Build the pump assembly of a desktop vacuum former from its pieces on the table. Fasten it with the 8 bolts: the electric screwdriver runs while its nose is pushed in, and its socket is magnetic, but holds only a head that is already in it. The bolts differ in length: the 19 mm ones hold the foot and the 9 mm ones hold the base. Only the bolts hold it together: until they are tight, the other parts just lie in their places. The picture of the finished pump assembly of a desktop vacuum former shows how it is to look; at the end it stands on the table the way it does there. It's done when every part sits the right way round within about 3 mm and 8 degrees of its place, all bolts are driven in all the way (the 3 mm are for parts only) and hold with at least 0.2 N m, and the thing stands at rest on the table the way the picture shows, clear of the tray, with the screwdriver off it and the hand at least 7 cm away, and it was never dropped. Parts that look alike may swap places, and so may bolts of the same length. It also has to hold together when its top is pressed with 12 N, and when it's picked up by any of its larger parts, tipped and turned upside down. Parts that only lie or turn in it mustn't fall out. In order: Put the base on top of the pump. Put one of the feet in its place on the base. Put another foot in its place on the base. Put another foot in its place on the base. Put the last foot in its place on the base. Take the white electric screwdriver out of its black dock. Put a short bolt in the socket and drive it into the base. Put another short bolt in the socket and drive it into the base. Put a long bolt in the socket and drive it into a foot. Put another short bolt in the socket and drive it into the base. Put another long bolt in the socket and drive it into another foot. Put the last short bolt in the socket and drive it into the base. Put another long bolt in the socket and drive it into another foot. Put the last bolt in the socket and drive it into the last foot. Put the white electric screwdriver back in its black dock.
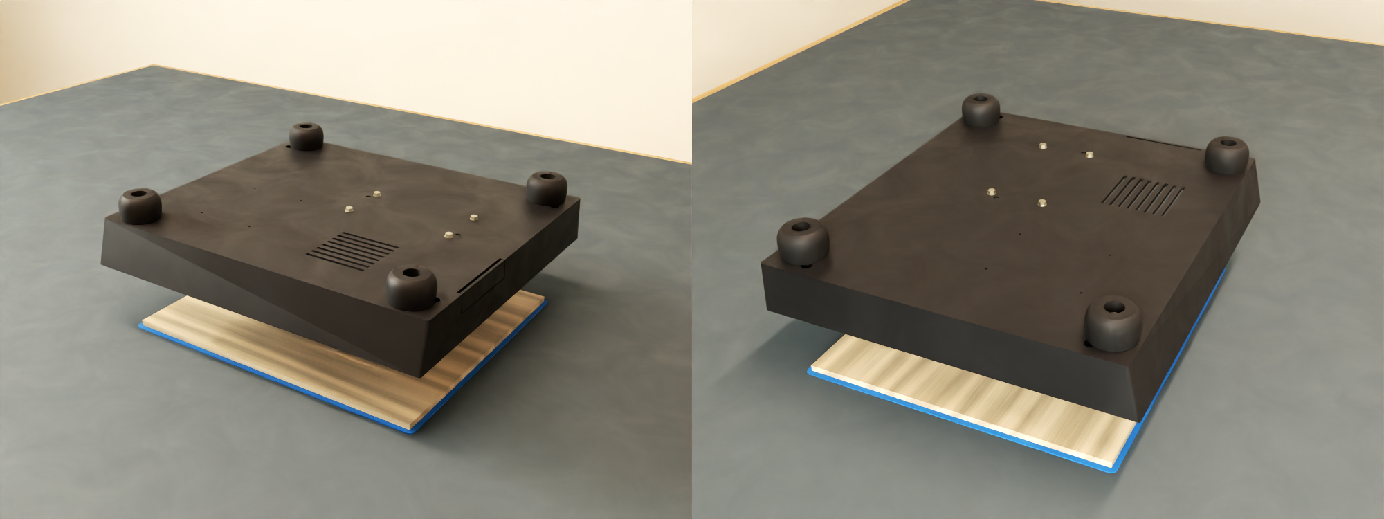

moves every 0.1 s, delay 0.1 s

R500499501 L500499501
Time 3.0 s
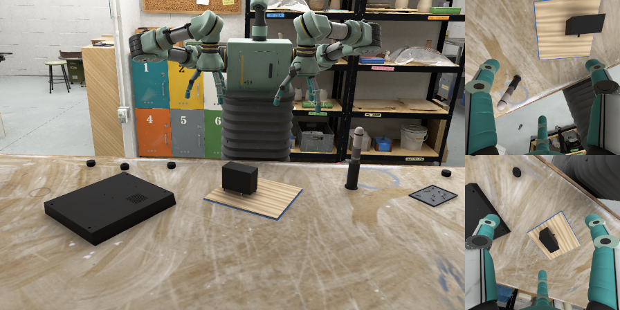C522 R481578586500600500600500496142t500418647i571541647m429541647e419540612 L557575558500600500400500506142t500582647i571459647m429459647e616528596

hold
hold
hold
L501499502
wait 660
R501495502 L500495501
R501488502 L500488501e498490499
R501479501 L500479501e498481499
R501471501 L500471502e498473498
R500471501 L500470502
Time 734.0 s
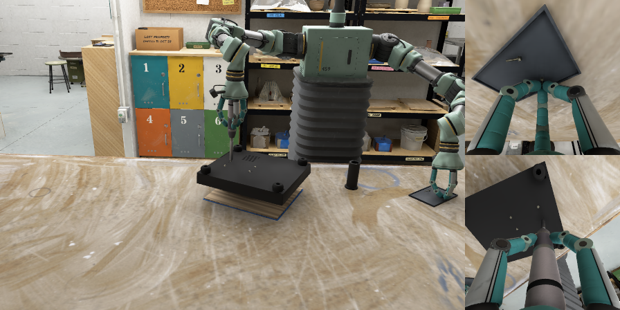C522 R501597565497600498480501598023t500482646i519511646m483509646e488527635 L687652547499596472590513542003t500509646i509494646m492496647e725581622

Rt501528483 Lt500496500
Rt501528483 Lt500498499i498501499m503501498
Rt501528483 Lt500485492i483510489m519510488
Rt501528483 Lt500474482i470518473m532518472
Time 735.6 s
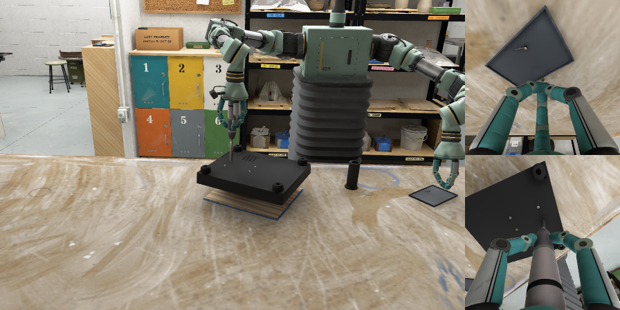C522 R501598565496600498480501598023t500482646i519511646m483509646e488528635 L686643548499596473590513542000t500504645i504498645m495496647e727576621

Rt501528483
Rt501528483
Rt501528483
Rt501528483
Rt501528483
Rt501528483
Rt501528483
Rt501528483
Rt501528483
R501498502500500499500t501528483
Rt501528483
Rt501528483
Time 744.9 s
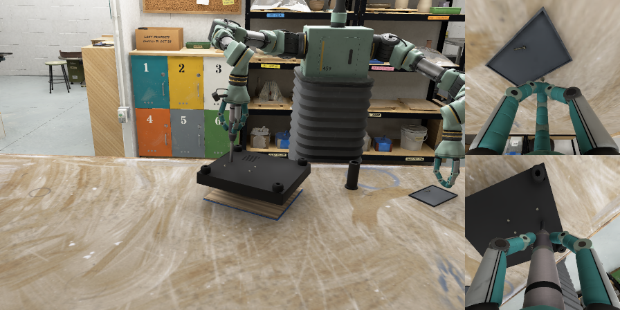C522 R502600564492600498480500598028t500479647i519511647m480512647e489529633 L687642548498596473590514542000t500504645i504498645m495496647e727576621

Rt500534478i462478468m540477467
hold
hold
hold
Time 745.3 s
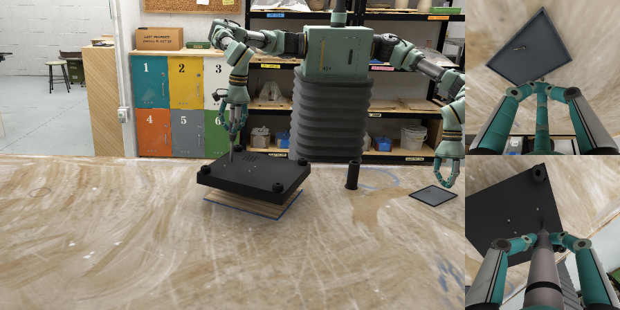C522 R502600564492600498480500598024t500482646i517510646m482511646e489529633 L687642548498596473590514542000t500504645i504498645m495496647e727576621

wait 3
R493519505
R493515505
R493509505
R494501504
R495492504
R496481504
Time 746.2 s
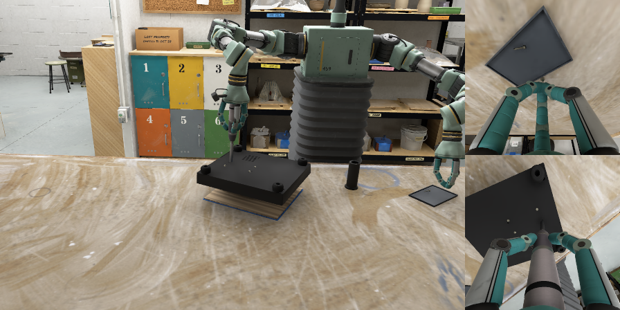C522 R501600564492600499480500598024t500481646i517510646m481510646e489529633 L687643548498596473590513542000t500504645i504498645m495496647e727576621

R497472504
R498468504
R500471503
R501481502
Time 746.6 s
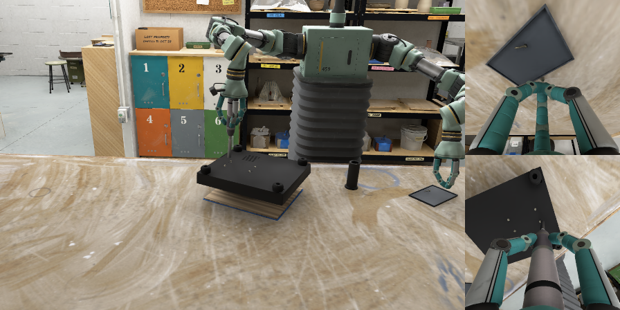C522 R500596565492600500480499598024t500481646i517510646m482510647e489525635 L686642547498596473590513542000t500504645i504498645m495496647e727575621

hold
hold
hold
hold
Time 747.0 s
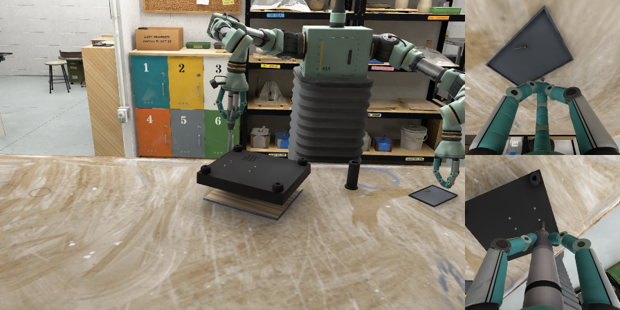C522 R500590565491600500480498598024t500481646i517509646m482510647e489523635 L687642548498596473590513542000t500504645i504498645m495496647e727575621

hold
hold
hold
L500499501
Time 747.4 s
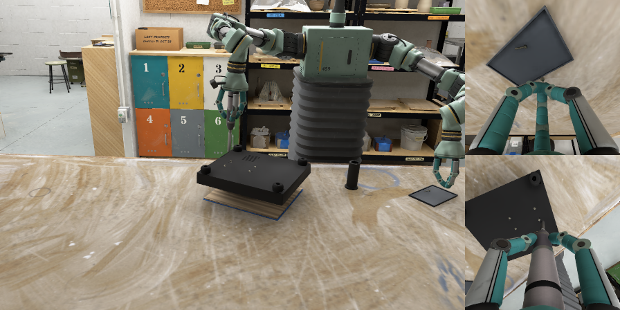C522 R500590565491600500480498598024t500481646i517509646m482510647e489523635 L687642548498596473590513542000t500504645i504498645m495496647e727575621

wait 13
Ri463480468
hold
hold
hold
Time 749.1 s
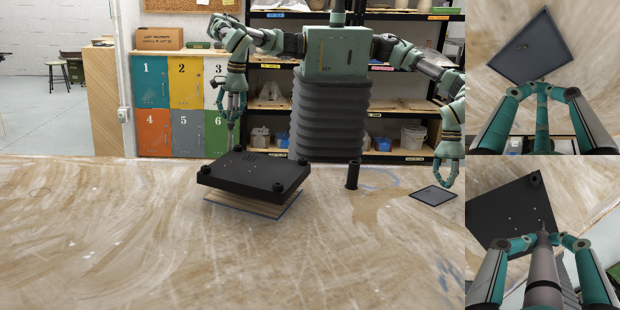C522 R500590565491600500480498598024t500481646i517510646m481510647e489523635 L686642548498596473590513542000t500504645i504498645m495496647e727575621

hold
hold
hold
hold
hold
hold
Rm539477467
hold
hold
Rm539478467
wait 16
R502497502
R506497502499500499500 L500498501501500501500
R513497502 L499496502501499501500
R526496504497500497500 L497495502502497502500
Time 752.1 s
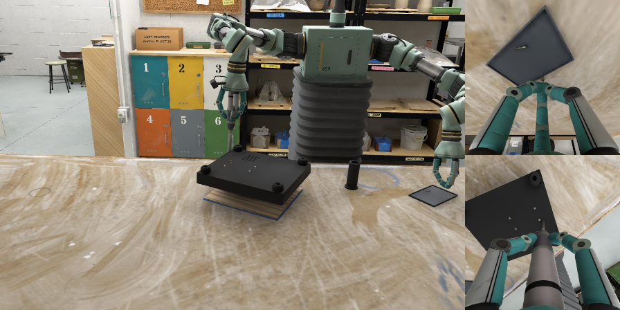C522 R500590565491600500480498598024t500481646i517510646m481510647e489523635 L686642548498596473590513542000t500504645i504498645m495496647e727575621

R540496506496500496500 L496494502503496503500
R555494507494500494500t500532479i463479467e502498498 L494493502505495504500
R565493508493500492500 L493491502506493505500
R572492509493500491500 L491488502508491507500
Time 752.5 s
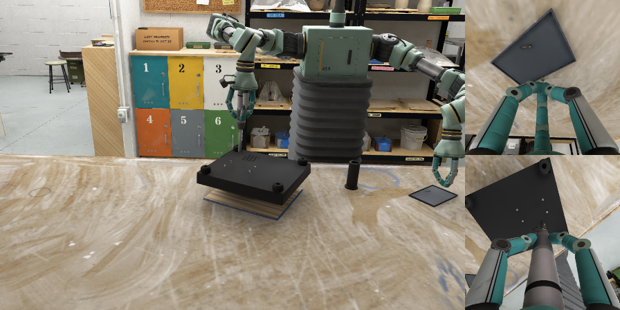C522 R509590566494600497480502598024t500481646i517510646m481510647e489523635 L685641548497597475588514545000t500504645i504498645m495496647e726575620

R575492509493499491500 L489486503510489508500
R575493510493499491500 L486485504512487508500
R575494509492499491500 L483484504513486509500
R574494509492500491500 L482482504514485509500
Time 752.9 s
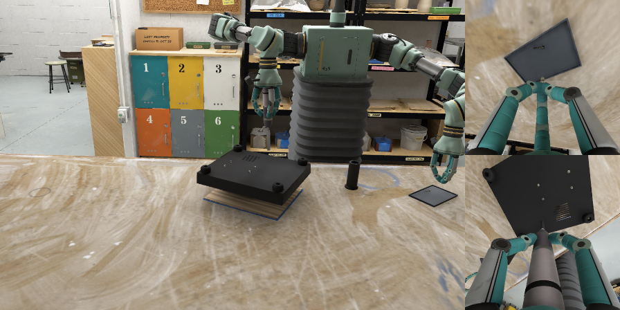C522 R531588567503599489480511597024t500481646i517510646m481510646e491523633 L682638549492598484582516555000t500504645i504498645m495496647e724573618

R574493509492500491500 L482481504515484509500
R574493509493500491500 L482481504516484508500
R574493509493500491500e525502475 L482481504517484507500
R574494508493500491500 L482481504517484507500
